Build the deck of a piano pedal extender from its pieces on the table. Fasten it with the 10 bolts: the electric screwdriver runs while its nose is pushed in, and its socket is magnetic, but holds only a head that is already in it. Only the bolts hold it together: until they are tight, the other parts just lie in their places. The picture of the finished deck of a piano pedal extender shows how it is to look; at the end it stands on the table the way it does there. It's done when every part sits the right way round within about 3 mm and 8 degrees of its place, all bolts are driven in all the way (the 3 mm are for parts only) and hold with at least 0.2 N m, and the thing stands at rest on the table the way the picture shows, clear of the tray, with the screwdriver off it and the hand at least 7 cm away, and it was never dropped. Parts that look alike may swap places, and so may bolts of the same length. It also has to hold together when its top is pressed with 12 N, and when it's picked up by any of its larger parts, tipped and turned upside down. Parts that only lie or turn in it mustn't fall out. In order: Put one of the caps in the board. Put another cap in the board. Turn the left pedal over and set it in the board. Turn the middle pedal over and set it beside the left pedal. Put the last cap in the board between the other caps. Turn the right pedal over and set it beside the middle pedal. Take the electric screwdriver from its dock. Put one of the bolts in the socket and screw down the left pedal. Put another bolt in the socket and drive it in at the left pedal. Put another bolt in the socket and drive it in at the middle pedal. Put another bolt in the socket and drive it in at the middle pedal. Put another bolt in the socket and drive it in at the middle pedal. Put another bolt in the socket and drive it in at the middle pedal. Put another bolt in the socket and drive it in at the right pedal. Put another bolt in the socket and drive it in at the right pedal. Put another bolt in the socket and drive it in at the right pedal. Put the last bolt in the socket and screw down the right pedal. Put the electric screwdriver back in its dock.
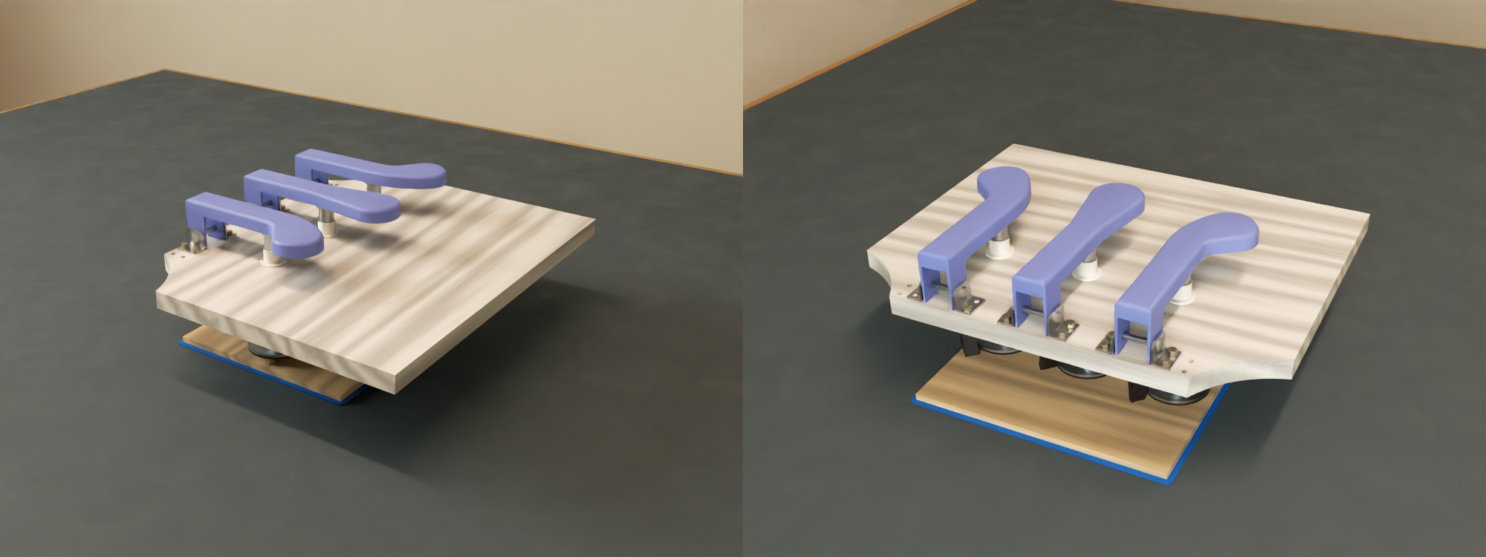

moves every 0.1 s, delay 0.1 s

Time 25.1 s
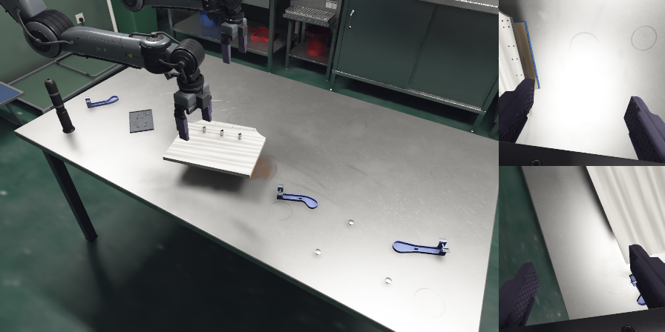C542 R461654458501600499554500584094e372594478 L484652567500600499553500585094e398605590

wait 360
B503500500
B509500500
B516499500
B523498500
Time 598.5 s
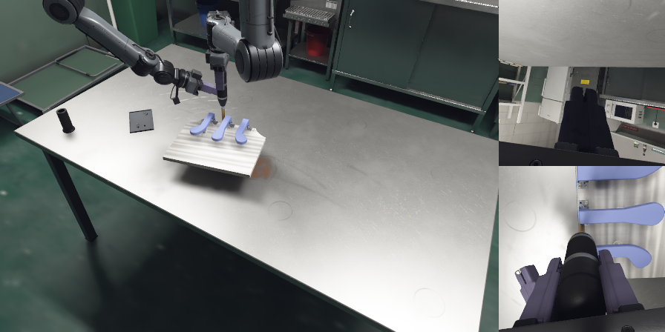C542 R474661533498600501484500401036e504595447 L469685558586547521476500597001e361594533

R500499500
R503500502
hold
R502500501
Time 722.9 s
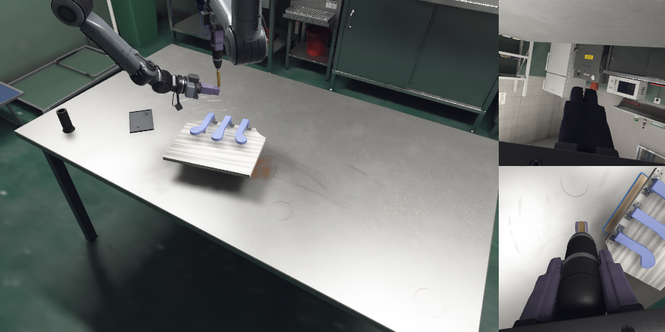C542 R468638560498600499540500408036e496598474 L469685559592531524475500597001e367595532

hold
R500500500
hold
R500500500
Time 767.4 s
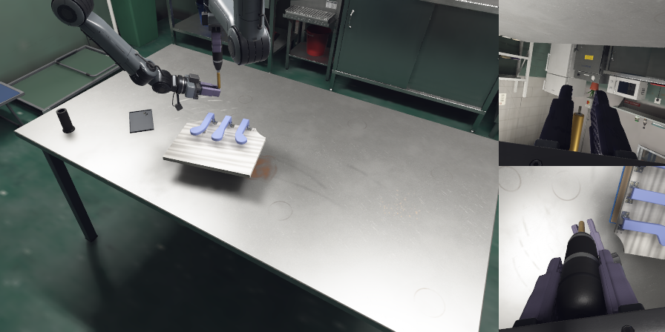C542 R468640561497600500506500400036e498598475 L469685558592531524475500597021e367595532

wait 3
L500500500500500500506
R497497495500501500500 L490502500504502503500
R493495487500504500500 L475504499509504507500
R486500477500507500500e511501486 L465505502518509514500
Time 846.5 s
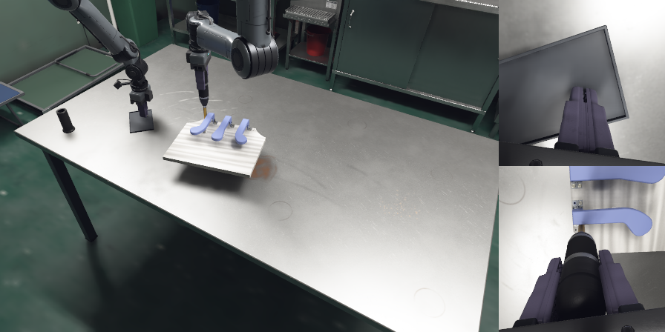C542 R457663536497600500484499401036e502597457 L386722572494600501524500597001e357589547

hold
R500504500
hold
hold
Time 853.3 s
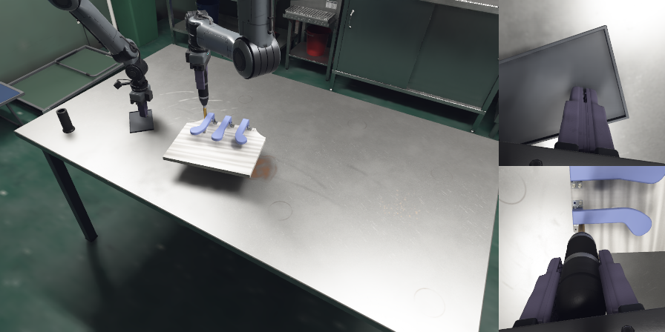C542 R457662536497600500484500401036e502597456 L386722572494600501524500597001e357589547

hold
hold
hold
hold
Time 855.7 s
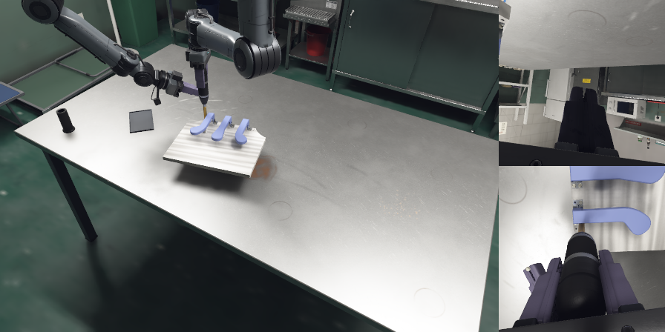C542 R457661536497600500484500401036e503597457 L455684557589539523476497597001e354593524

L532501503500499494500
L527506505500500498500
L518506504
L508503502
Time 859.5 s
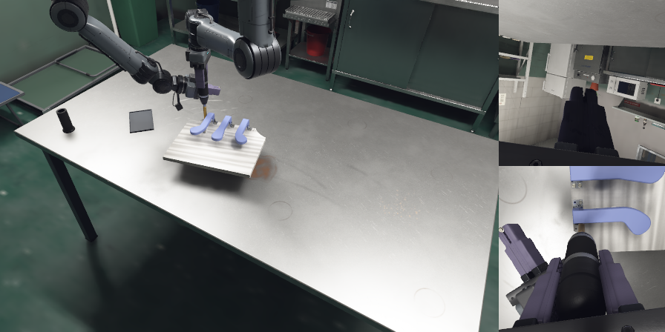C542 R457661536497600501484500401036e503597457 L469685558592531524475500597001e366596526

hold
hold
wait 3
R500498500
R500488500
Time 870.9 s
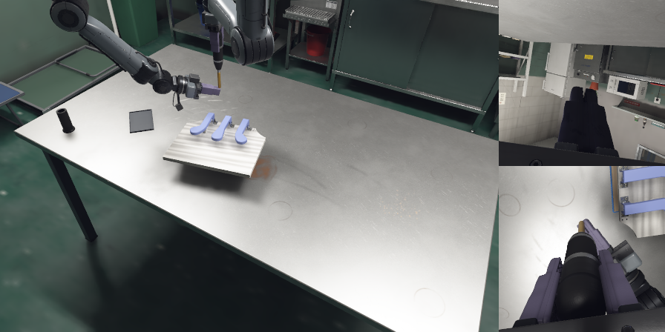C542 R470640561497600501473500404036e500598475 L470685558592531524475500597001e367596525

hold
hold
hold
hold
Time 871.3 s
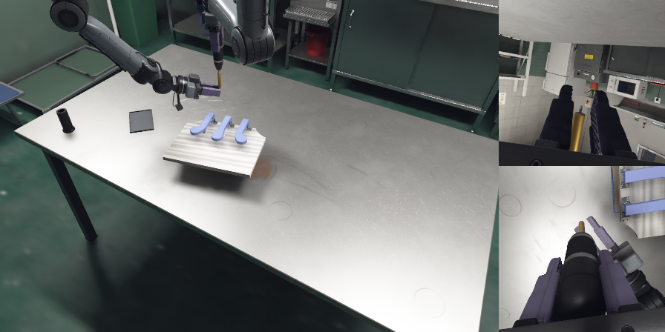C542 R470640561498600501473501404036e501598476 L469685558592530524475500597021e367596525

hold
hold
hold
hold
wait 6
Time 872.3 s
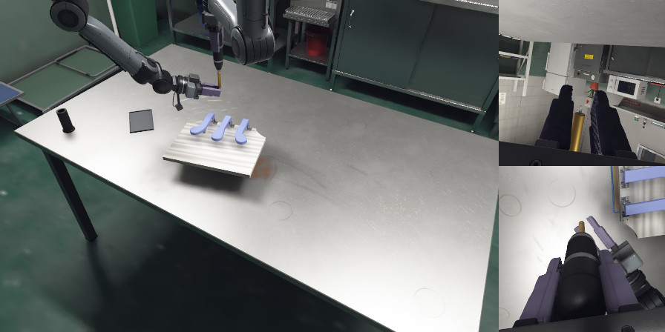C542 R469640561498600501473501404036e501598476 L469685558592530524475500597021e367596525

hold
hold
hold
hold
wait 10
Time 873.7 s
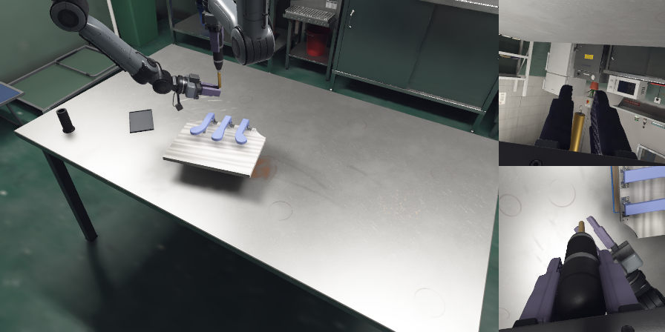C542 R469640561498600501473501404036e501598476 L469685558592530524475500597021e367596525

hold
hold
hold
hold
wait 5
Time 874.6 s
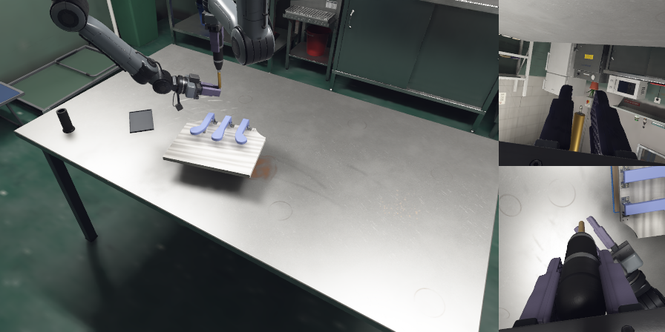C542 R469640561498600501473501404036e501598476 L469685558592530524475500597021e367596525

hold
hold
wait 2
R500497495500499500500 L491500498
R500495486500498500500 L478499495
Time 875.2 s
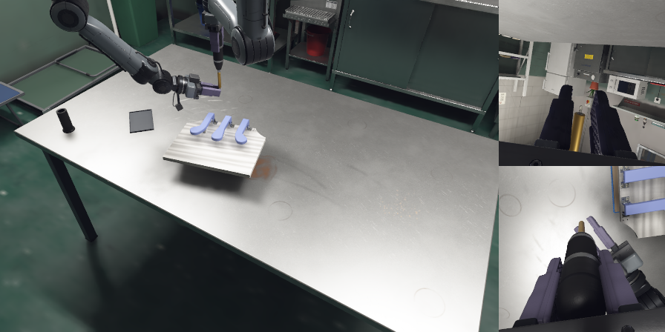C542 R470640561498600501473501404036e501598476 L469685558592530524475500597021e367596525

R499500475499497500500 L467494491
R498509466499495500500e511499472 L463486490499500501500
R498515462500495500500 L460485498497498503500
R499516461500495500500 L459489509494494506500e460482499
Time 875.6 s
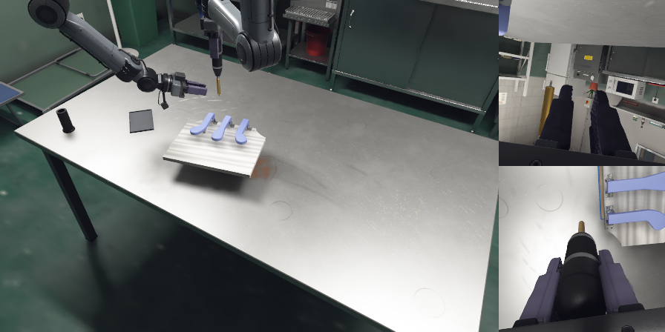C542 R469643547498600501480500402036e506598463 L452680555591533524474501597021e349591522

R500517469500496500500 L462495520490491510500
R500520482499498500500 L466500529487488513500
R499521492499499500500 L468502536487485514500
R499520498 L468503537487484515500
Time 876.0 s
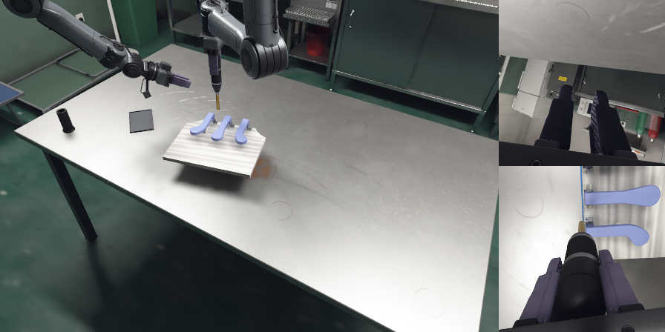C542 R469651538498600500484500401036e507597455 L438679565580551530459510591021e339585523

R500514499 L468503537487483515500
L469503537488482514500
L469502536489482514500
L467502536490481515500
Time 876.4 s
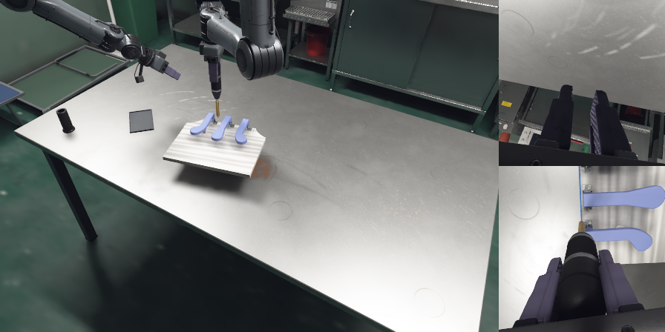C542 R468656537497600500484500401036e504597453 L425680581558573537434515574021e334582525

R500499501 L466502536492480515500
L467502535493480514500
L471501531494482512500
L477500525495486510500
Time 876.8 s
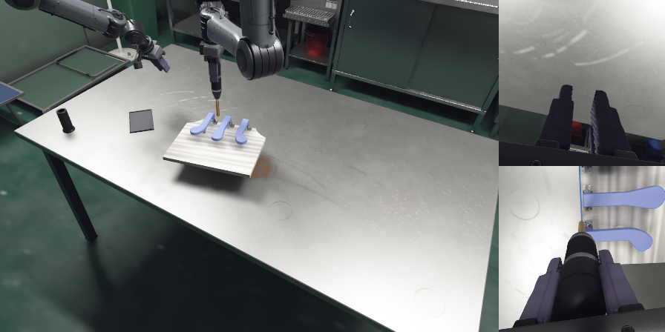C542 R468656537498600500484500401036e504597453 L411680596529587540413506550021e335582529

L486500515497491507500
L495500506499496503500
hold
hold
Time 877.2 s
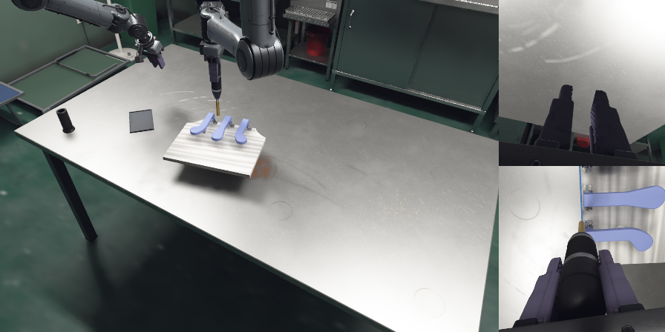C542 R468656537498600500484500401036e504597454 L406680602517590539408500539021e338584531

R500499500 L500500500
hold
hold
hold
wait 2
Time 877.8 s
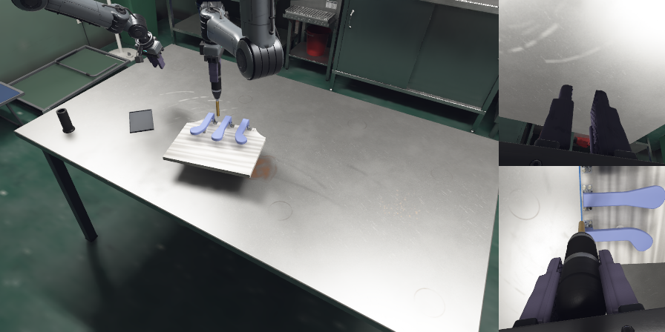C542 R468656537498600500484500401036e504597453 L406680602517590539408500539021e338584531

hold
hold
hold
hold
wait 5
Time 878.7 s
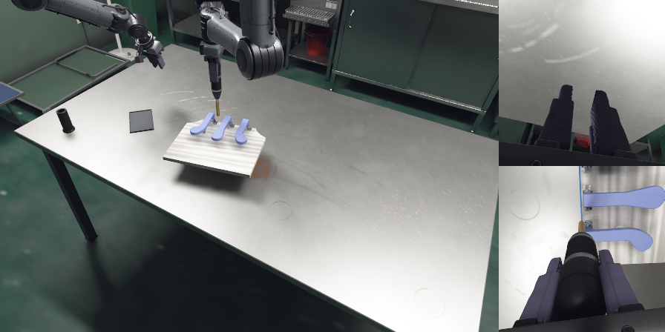C542 R468656537498600500484500401036e504597453 L406680602517590539408500540021e338584531

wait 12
R499502498
R496506495
R496506495
R498503498
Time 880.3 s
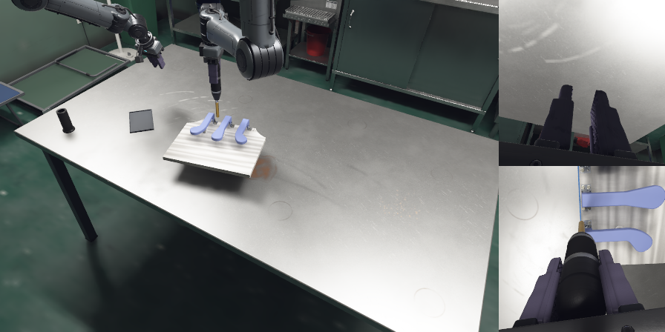C542 R467658536498600500484500401036e504596453 L406680602517590539408500540021e338584531

R500502500
R499501500
R499501500
R499500501
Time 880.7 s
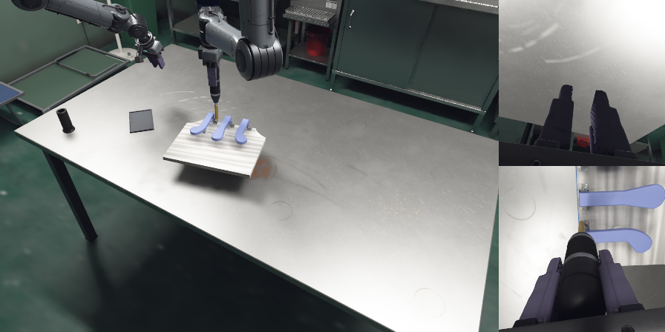C542 R467659536498600500484500401036e504596453 L406680602517590539408500540021e338584531

R499500501
R499500500
R500500500
hold
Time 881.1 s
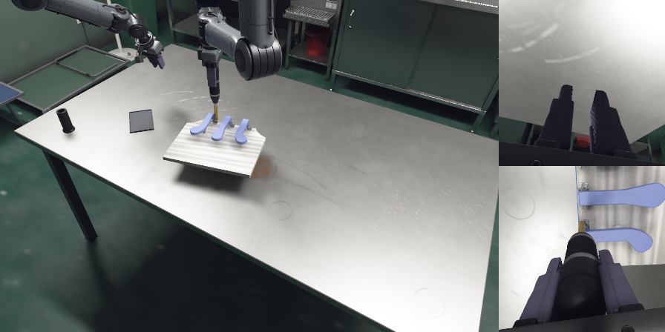C542 R467660536498600500484500401036e504597453 L406680602517590539408500539021e338584531

hold
R500500500
hold
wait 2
R500500500501500500500
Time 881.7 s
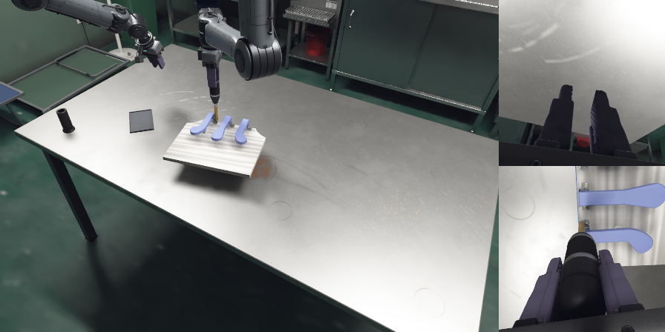C542 R467660536498600500484499401036e503597453 L406680602517590539408500540021e338584531

hold
hold
hold
R500499501
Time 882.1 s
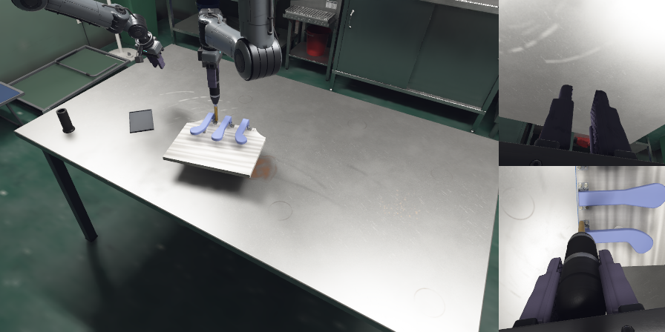C542 R467660536498600500484500401036e503596452 L406680602517590539408500540021e338584531

hold
R500500501
hold
R500499501
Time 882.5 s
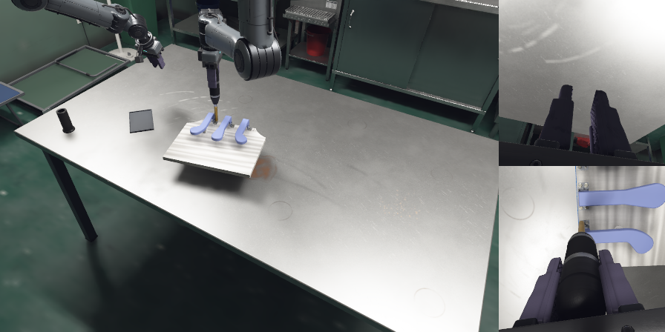C542 R467661536498600500484500401036e503597453 L406680602517590539408500540021e338584531

hold
hold
hold
hold
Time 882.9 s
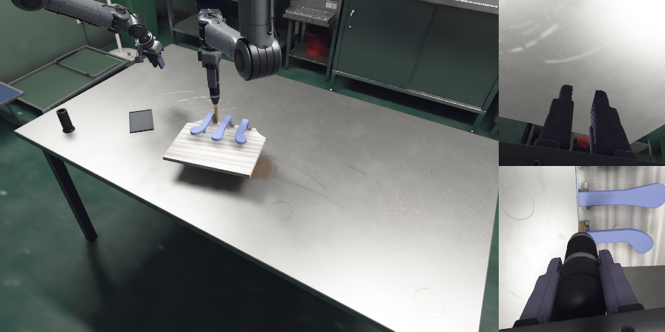C542 R467661536497600500484500401036e503597452 L406680602517590539408500540021e338584531

hold
hold
hold
hold
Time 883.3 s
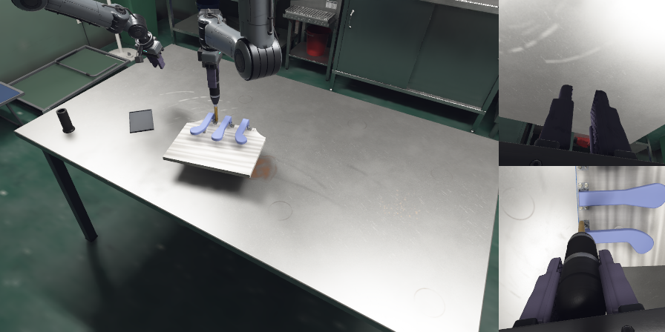C542 R467661536498600500484500401036e503596453 L406680602517590539408500539021e338584531

hold
hold
hold
hold
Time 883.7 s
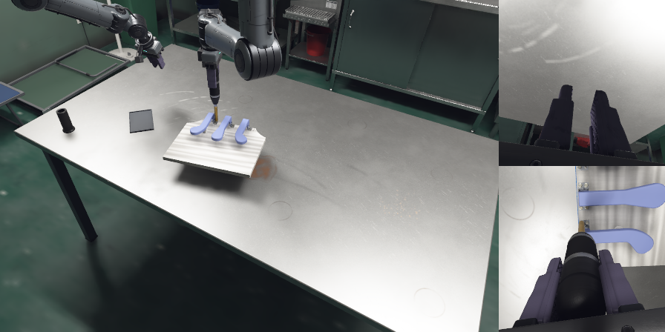C542 R467661536498600500484500401036e503596452 L406680602517590539408500540021e338584531

hold
hold
hold
hold
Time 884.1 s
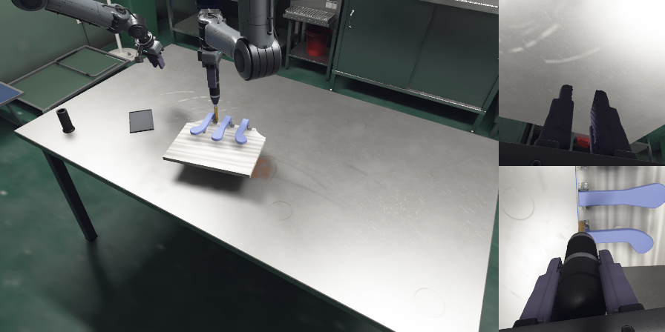C542 R467661536498600500484500401036e503596452 L406680602517590539408500540021e338584531

hold
hold
hold
hold
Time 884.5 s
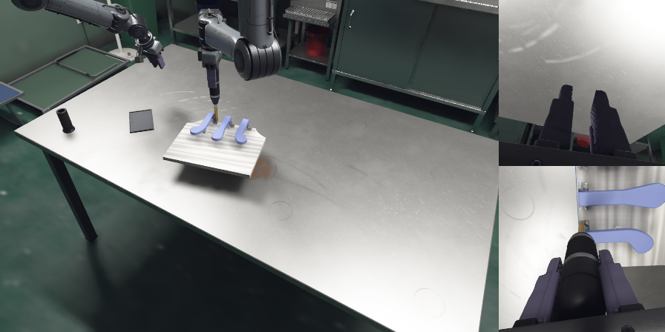C542 R467661536498600500484500401036e503596452 L406680602517590539408500540021e338584531

hold
hold
hold
hold
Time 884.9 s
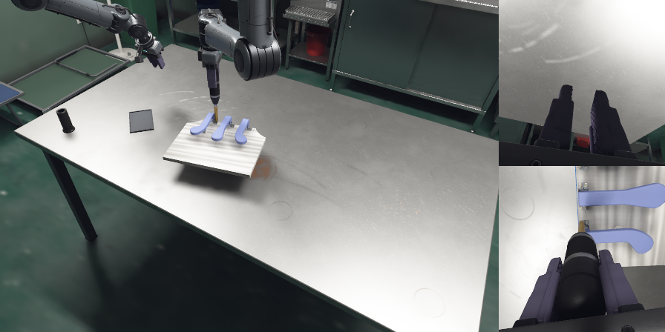C542 R467661536498600500484500401036e503597452 L406680602517590539408500540021e338584531

hold
hold
R500500500
hold
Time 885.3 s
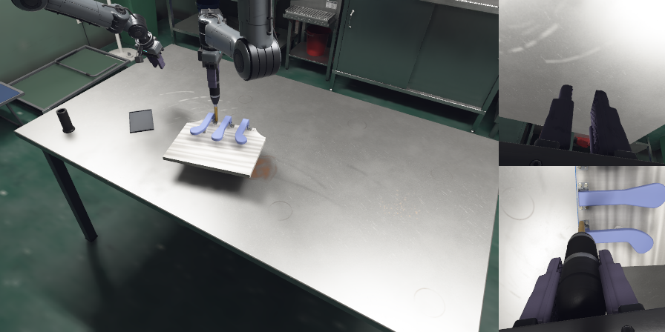C542 R467661536498600500484500401036e503597452 L406680602517590539408500540021e338584531

hold
R500499501
R500500501
R500501501
